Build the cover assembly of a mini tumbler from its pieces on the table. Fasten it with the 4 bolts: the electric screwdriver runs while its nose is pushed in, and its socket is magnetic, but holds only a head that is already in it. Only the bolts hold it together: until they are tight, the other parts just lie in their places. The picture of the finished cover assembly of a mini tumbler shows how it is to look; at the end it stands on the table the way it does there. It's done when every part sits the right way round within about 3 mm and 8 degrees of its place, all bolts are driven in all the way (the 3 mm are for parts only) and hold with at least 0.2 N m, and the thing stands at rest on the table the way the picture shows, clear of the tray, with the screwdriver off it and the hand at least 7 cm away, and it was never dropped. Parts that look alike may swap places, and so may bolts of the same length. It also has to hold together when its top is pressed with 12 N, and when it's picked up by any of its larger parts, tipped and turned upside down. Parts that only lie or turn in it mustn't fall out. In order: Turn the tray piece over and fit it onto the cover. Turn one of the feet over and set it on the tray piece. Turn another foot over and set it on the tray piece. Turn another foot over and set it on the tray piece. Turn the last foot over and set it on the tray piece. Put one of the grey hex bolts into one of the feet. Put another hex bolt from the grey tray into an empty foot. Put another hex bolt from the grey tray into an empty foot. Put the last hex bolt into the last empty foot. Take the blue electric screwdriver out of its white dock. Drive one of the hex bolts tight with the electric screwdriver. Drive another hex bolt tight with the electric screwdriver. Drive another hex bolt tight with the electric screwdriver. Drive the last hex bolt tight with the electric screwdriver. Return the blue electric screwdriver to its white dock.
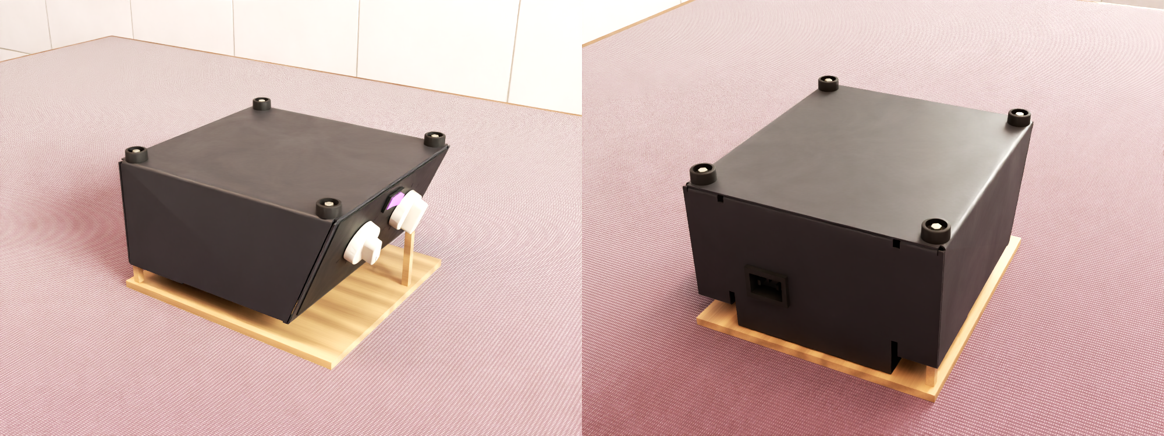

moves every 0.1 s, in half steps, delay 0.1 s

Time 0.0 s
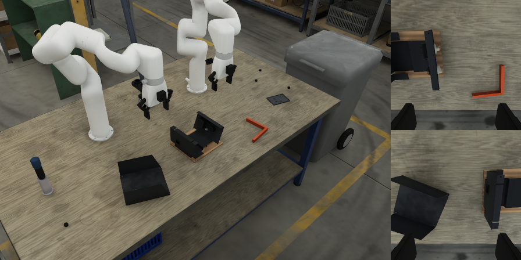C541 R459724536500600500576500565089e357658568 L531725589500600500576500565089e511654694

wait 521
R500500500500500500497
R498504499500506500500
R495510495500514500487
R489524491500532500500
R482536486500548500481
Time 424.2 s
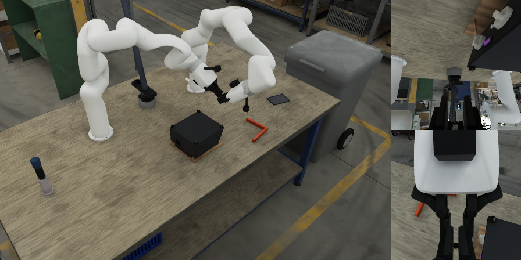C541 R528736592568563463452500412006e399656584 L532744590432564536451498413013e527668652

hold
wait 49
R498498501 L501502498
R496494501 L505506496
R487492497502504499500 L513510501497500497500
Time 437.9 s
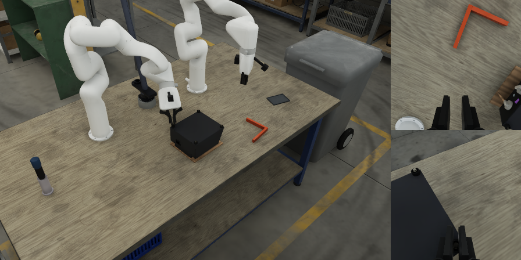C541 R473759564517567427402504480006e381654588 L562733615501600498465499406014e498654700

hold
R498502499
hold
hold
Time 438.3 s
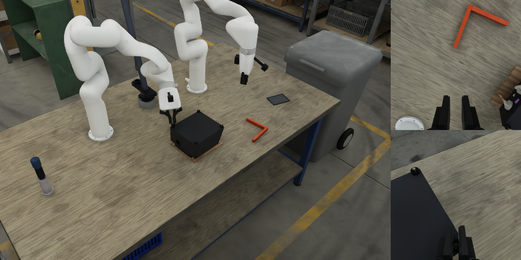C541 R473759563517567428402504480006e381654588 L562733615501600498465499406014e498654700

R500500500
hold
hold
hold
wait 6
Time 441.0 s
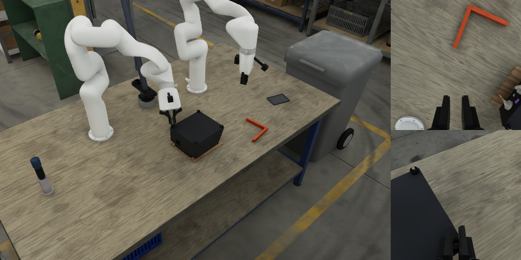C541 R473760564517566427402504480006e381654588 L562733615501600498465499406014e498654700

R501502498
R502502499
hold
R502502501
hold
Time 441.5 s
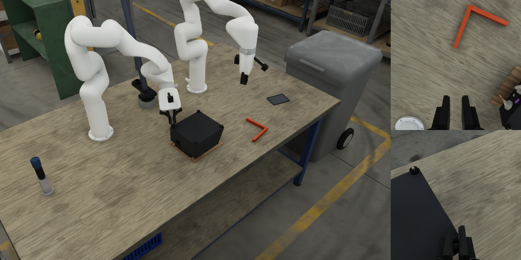C541 R473760563517567427402503480006e382654588 L562733615501600498465499406014e498654700

R501502502
hold
hold
R500500500
hold
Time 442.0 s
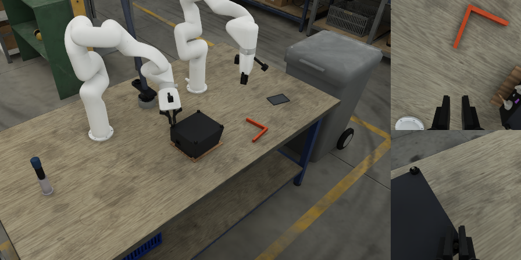C541 R473760564517566427402504480006e382654588 L562733615501600498465499406014e498654700

hold
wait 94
R500500500500500500514
R500500500500500500508
hold
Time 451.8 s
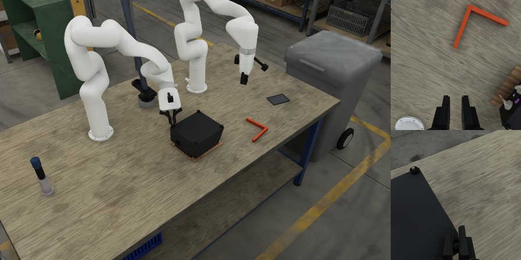C541 R473760564517567427402504480006e381654588 L562733615501600498465499406014e498654700

hold
hold
R500498500
R500492500
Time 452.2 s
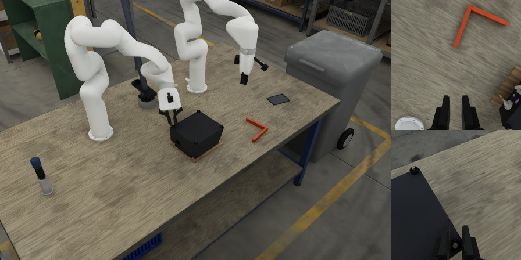C541 R473760564517567427402504480014e381654588 L562733615501600498465499406014e498654700

R495484497500504500500
R485478492502508499504
R468474482506516500500
R447476473510528499507
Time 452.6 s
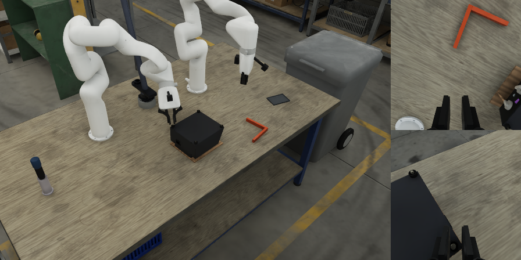C541 R471757562515567427401504484015e376654589 L562733615501600498465499406014e498654700

R428482464513538501500
R417492461515544500504
R411496454515548500500
R412494451516550498503
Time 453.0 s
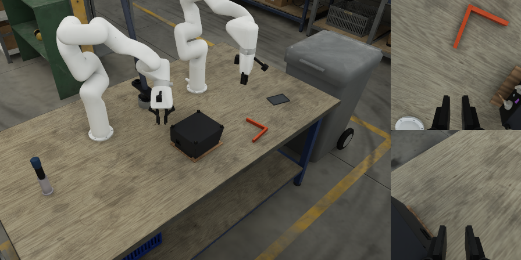C541 R457753555496574433401505511025e366655590 L562733615501600498465499406014e498654700

R414490451515550496500
R412488451515552496504
R411490454515550496500
R415492453512548492503e462514512
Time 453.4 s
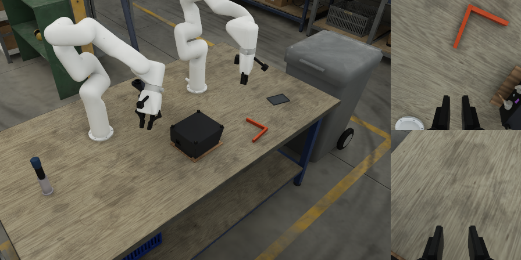C541 R439752544477581446411504545033e356658593 L562733615501600498465499406014e498654700

R415494453512550492500
R414492451512552491503
R415490453511550489500
R414494451509548489503
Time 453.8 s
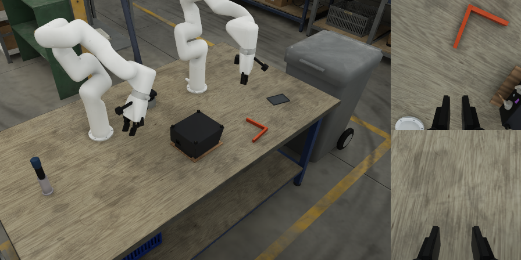C541 R422750534466587464432504573040e350661597 L562733615501600498465499406014e498654700

R409496448509548489500
R414492451507548488504
R412490449506550486500e499506521
R412488449505548486500
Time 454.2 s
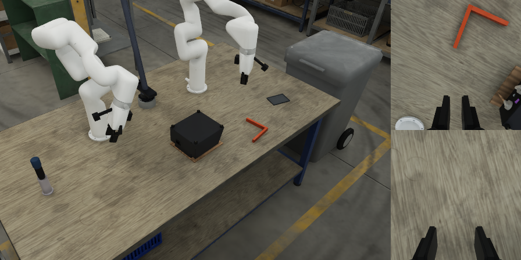C541 R402748522466593485465503594049e349663603 L562733615501600498465499406014e498654700

R410488452503548487503
R409488454500550485505
R409486454500550485500e514496505
R411486454500548485500
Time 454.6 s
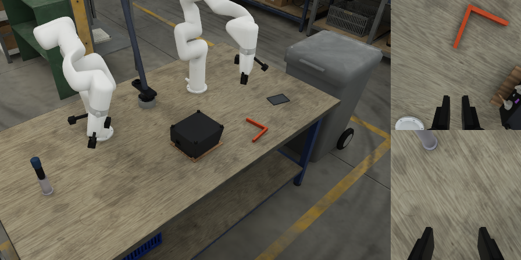C541 R386746513471596496495503600054e352662605 L562733615501600498465499406014e498654700

R411486454498548486500
R412494458496548485500
R411494456494548485500
R409492454494548487500e517486472
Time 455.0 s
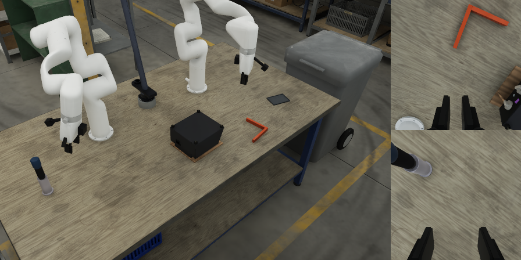C541 R368744504482598504530502596054e356660602 L562733615501600498465499406014e498654700

R412488451492548488500
R412490451492550486500
R421492453491546488500
R430496457491540490500
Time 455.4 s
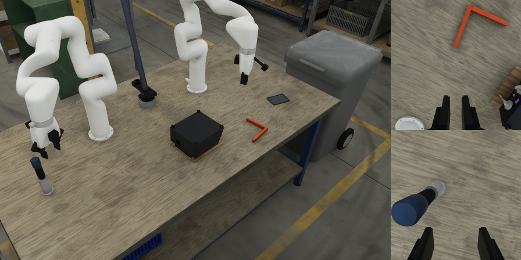C541 R349742492495600503563501577054e361657594 L562733615501600498465499406014e498654700

R447496465492530494500
R460496476495522495500
R482496488496510499500
R493498496498504501500
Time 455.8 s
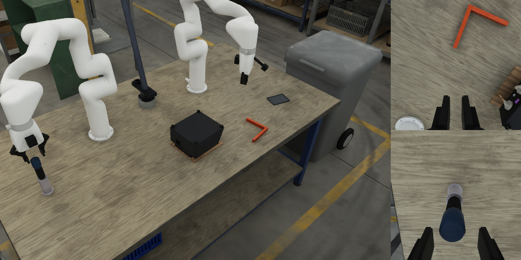C541 R341741486499600500575501566054e364655588 L562733615501600498465499406014e498654700

hold
hold
hold
hold
hold
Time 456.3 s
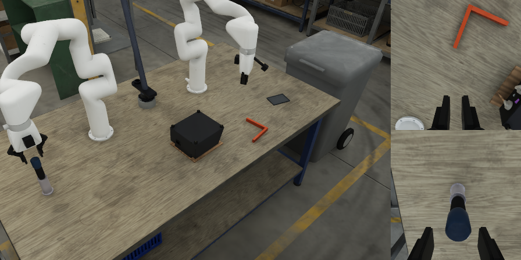C541 R340741486498600500576501566054e364655588 L562733615501600498465499406014e498654700

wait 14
R500506500
R502512499
R502522501
R501530504
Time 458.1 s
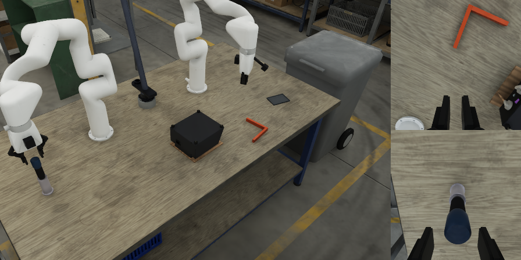C541 R341743486499600500575501566054e364655588 L562733615501600498465499406014e498654700

R499538504
R501540504e498500492
R501536502
R501536504
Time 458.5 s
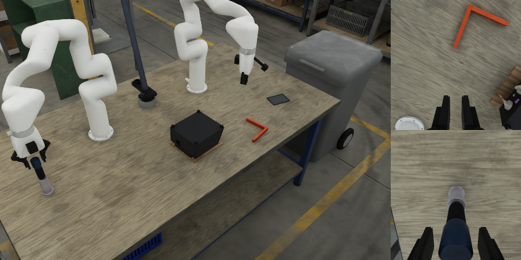C541 R341751487499600500576501566054e364655585 L562733615501600498465499406014e498654700

R500526500
R501520502
R499506498
hold
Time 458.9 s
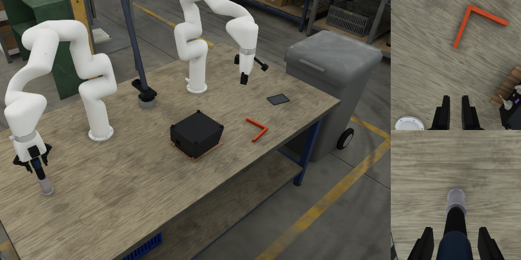C541 R341755487499600500576501566054e365655584 L562733615501600498465499406014e498654700

hold
R500500500500500500460
R500500500500500500460
R500500500500500500460
hold
R500500500500500500460
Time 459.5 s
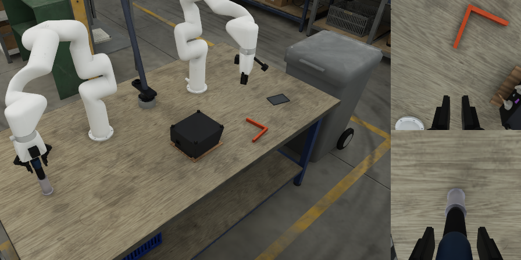C541 R341755487499600500576501566043e365655584 L562733615501600498465499406014e498654700

R500500500500500500462
hold
hold
hold
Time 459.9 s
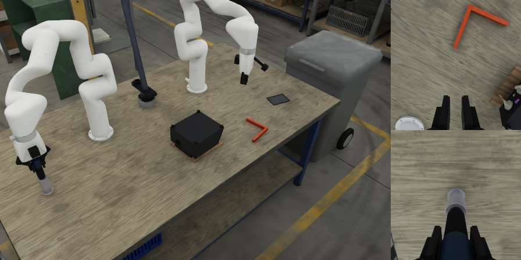C541 R341755487498600500576501565034e365655584 L562733615501600498465499406014e498654700

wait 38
R500500500
R500496500
R500488500
R500472500
R502456499
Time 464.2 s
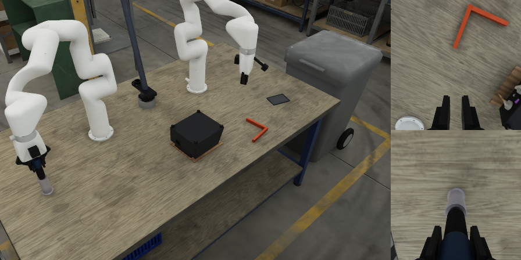C541 R341754487498600500576501566034e365655585 L562733615501600498465499406014e498654700

R501438496
R501428498
R501418498
R507418502500496500500
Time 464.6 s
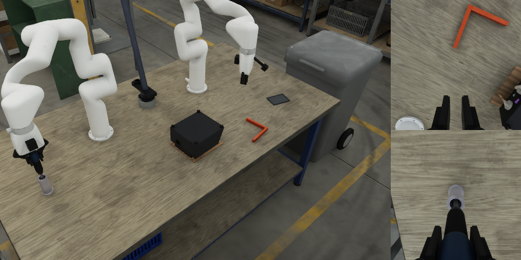C541 R341742487498600499576502566034e363656590 L562733615501600498465499406014e498654700

R524430512500490500500
R546446525500486500500e477514546
R573468538502478499500
R588482542502472499500
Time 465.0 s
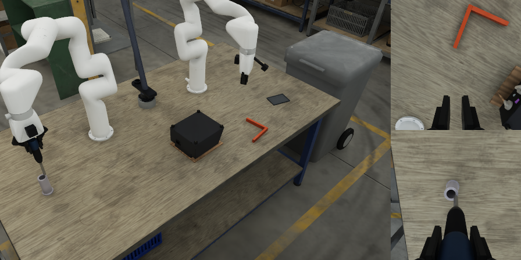C541 R349729492499600499569502572034e358658599 L562733615501600498465499406014e498654700

R593490545500470500500
R588492549499470498500e472526549
R588494551501470498500
R594494547502470499500
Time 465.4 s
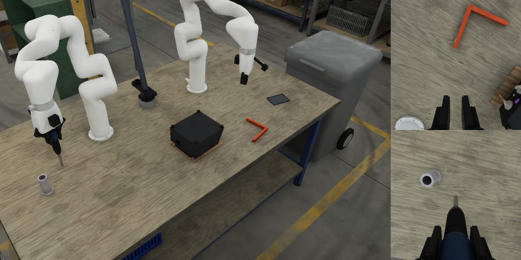C541 R365727501499600499554502584034e353663609 L561733615501600498465499406014e498654700

R595492545500470500500e477520523
R591488544500470500500
R594488547499470498500
R596490546502470499500e478512502
